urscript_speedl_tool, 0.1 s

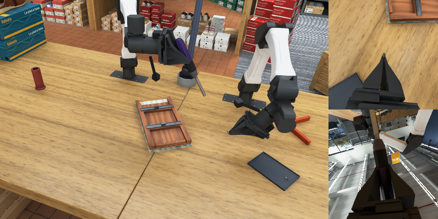R 90 408 849, 98 -5 -19, 19 -1 98, 27. L 264 641 755, -56 83 4, 3 -2 100, 1. Camera 725, 2 59 81, 100 -3 0

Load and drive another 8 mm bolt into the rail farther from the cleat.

speedl(in_tool([0.000, 0.000, 0.000, 0.00, 0.00, 0.00]), a=5) # right
rq_move(198) # right
speedl(in_tool([0.183, 0.123, 0.031, -0.18, 0.85, 0.18]), a=5) # left
rq_move(255) # left
